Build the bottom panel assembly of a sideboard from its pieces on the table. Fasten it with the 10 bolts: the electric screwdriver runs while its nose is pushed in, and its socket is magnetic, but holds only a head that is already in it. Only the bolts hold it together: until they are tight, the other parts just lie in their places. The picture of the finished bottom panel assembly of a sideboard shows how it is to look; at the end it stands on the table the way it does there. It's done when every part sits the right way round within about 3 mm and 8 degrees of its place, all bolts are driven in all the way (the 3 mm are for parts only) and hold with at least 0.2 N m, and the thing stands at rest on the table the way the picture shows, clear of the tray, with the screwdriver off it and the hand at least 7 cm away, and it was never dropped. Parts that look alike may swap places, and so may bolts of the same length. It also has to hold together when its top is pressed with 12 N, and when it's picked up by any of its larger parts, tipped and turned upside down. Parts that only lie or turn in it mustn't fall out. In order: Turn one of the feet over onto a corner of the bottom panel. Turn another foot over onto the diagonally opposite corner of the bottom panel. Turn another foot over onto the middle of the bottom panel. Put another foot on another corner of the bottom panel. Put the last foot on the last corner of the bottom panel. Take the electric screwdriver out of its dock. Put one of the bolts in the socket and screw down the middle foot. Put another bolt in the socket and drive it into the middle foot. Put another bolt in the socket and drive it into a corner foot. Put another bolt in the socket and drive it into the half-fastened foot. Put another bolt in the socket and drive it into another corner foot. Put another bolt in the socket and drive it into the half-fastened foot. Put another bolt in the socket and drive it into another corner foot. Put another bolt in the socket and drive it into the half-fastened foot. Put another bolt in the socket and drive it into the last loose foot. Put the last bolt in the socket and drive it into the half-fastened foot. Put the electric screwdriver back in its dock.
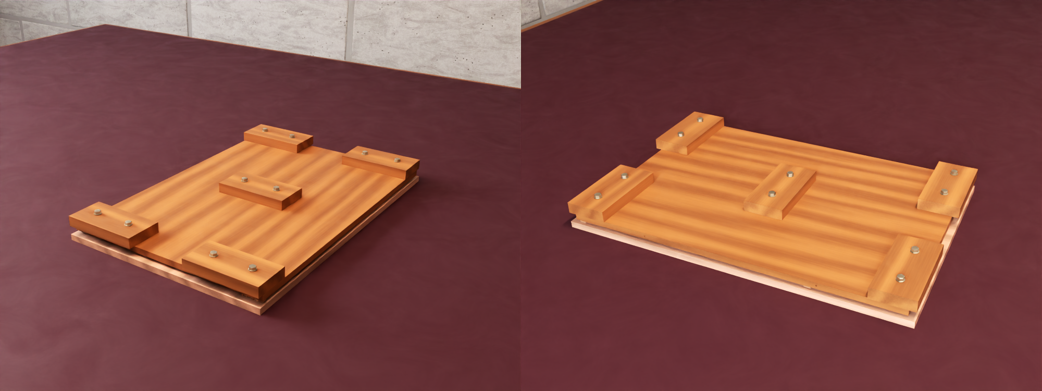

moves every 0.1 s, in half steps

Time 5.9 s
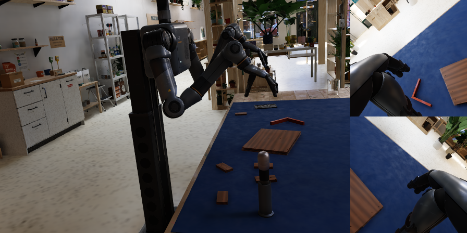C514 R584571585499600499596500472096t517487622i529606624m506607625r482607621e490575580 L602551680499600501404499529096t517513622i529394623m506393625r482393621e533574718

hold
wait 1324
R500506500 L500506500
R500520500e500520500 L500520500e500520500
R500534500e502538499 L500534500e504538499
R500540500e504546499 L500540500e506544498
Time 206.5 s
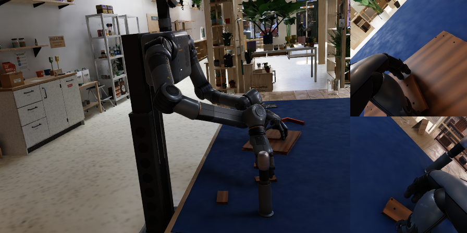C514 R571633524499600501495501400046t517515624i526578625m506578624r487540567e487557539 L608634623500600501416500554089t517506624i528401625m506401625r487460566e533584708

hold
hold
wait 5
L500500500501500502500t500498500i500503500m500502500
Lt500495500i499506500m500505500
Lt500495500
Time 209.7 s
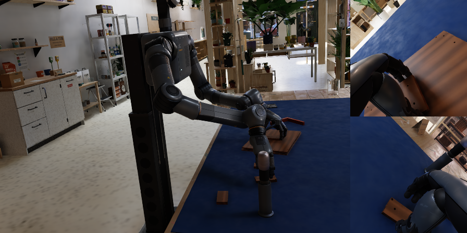C514 R571633524499600501495501400046t517515624i526578625m506578624r487540567e487557539 L608634623500600501416499554071t517500624i527412625m506412625r487459557e531585706

Li500506500r500498499
hold
hold
hold
hold
hold
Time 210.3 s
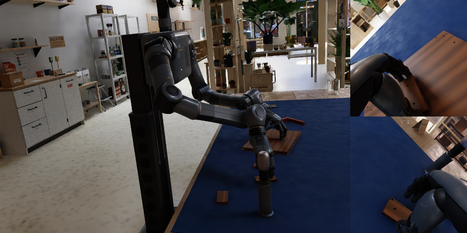C514 R571633524499600501495501400046t517515624i526578625m506578624r487540567e487557539 L608634623500600501416499554071t517500624i527412625m506412625r486457556e529585704

hold
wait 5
L498500501e507498508
L498496501
L501490502e516496513
L503480501e522494519
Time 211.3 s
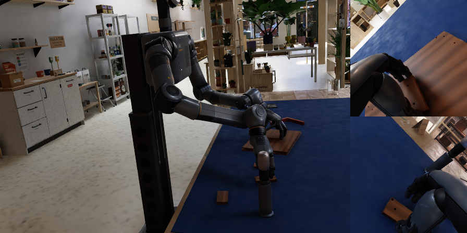C514 R572633524499600501495501400046t517515624i526578625m506578624r487540567e487557539 L608633623500600501416499554071t516499624i527412625m506412625r486457556e531585706

L503470503e524492519
L509466507t501489501
L525466516
L542472527
L557480538501500502500
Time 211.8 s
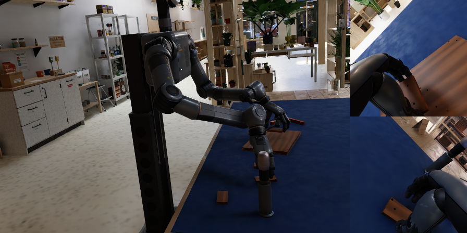C514 R571633524499600501495501400046t517515624i526578625m506578624r487540567e487557539 L615625628499600501416499554071t516500624i527412625m506412625r486457556e536583710

L571484546
L579490549501498502500
L579496551
L575500551501500502500
L565506546501500502500
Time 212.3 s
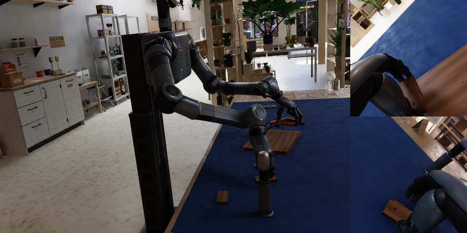C514 R571633524499600501495501400046t517515624i526578625m506578624r487540567e487557539 L635624641497600502416497554071t516500624i527412625m506412625r486457556e547578713

L553512538
L538520526
L523526515
L512526508
L503518501502500499500
